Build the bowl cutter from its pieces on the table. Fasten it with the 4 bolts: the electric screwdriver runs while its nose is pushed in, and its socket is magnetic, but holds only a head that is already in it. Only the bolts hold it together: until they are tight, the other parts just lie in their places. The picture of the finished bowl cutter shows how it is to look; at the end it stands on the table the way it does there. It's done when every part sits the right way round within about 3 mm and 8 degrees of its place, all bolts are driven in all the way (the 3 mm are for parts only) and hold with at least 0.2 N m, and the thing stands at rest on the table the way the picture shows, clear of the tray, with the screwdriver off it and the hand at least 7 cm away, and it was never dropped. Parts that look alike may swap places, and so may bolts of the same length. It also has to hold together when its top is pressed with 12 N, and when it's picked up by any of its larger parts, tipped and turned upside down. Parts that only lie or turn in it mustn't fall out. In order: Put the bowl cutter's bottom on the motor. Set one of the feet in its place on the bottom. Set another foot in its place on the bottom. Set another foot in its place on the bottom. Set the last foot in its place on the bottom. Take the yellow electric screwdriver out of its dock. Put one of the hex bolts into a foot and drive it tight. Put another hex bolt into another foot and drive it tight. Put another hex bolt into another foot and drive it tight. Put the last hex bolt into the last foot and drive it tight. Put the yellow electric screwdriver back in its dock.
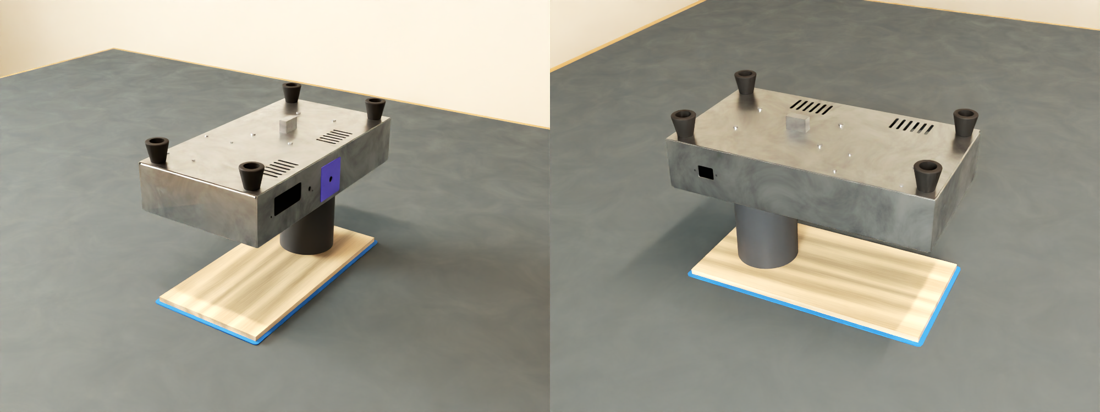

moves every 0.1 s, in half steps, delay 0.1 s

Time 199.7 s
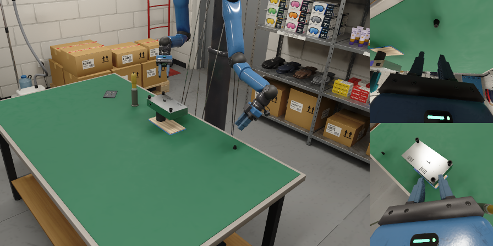C529 R476684721500567425400500499036e503651840 L576712626440579488519500402036e579650704

hold
hold
hold
hold
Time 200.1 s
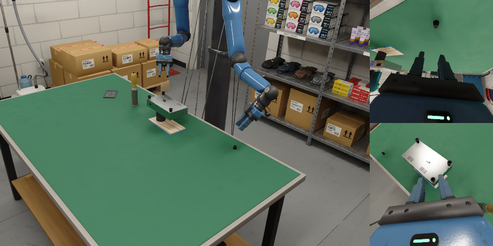C529 R476683722500567425400500499036e503651840 L577712626439579488518500402036e579649704

R500508500e500508500 L501508502e500508500
R500522500e500522500 L501522502e500522500
R500536500e500538500 L500536500e500538500
R500546500e500550500 L499546498e500550500
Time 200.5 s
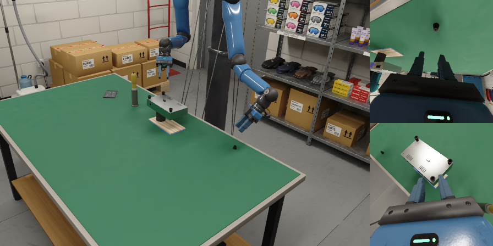C529 R476687722500567425400500499036e503653840 L577716626439579488518500402036e579651704

R500554500e500558500 L499552498e500558500
R500556500e500562500 L500554500e500562500
R500550500e500562500 L500550500e500562500
R500538500e500558500 L500540500e498558501
